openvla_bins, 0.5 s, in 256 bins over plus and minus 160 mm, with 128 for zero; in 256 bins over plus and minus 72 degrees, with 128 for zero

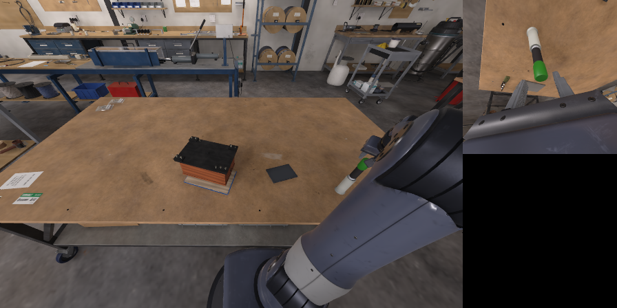R 536 22 590, 33 35 88, -74 -49 47, 54. Base. Head 0 45. Camera 698, 0 -70 -71

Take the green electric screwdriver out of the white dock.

132 131 132 128 128 128 125 128 128 128 128 128
